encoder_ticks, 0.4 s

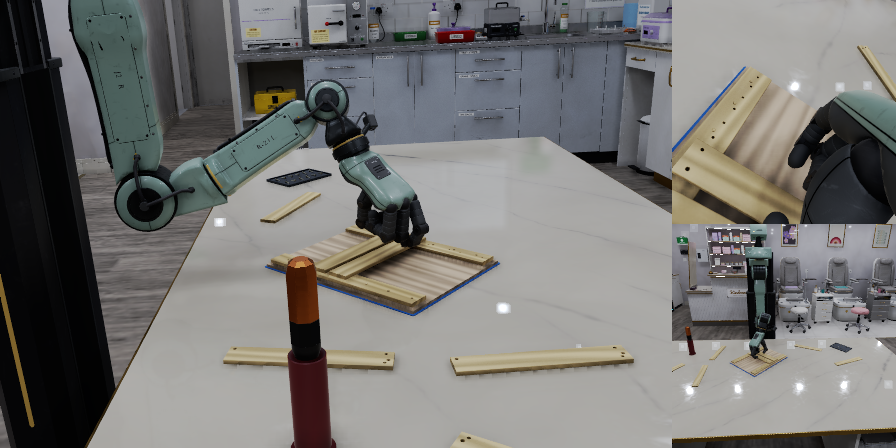R joints -8 -4 124 -20 -97 48, 495 10 41, -3 17 -99, 71 -69 -14, 29, tips 22 23 129, 22 90 130, 8 52 89, -13 49 79. Torso joints 601. Base. Camera 398 -1089 445, 0 95 -32, 100 -2 -5
1960,2002,3456,1823,944,2595,29,22,23,129,22,90,130,8,52,89,-13,49,79,601,0,0,2048

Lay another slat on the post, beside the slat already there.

1959,2010,3457,1822,936,2594,30,22,23,129,22,90,131,8,53,89,-14,49,79,601,0,0,2048
